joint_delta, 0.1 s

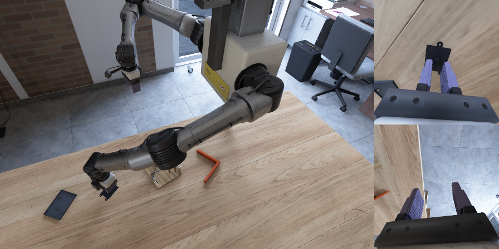R joints 110 55 -120 129 91 -73 59, 399 -241 1019, 0 0 -100, 21 -98 0, 58. L joints 81 9 -125 51 107 -56 76, 637 113 798, 0 0 -100, -58 81 0, 20. Torso joints 363. Base. Camera 521 666 1701, -28 -62 -73, -92 40 2

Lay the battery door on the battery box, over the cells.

R499500500499500500499500 L480491505473496505488500
